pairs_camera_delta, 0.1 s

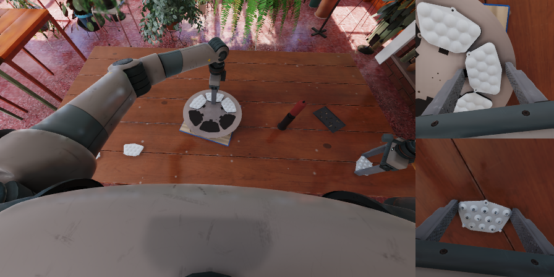R 738 121 708, 0 43 90, 64 -69 33, 102. L 38 -233 812, 0 42 91, 14 -90 42, 78. Base. Camera 704, 0 -43 -90

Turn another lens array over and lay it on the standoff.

R: position x=-2 y=-7 z=-12 rotation rx=-0.1 ry=+0.1 rz=+0.5 grip=-10 | L: position x=+0 y=+0 z=+0 grip=+5 | base forward=+0 left=+0 turn_left=+0.0
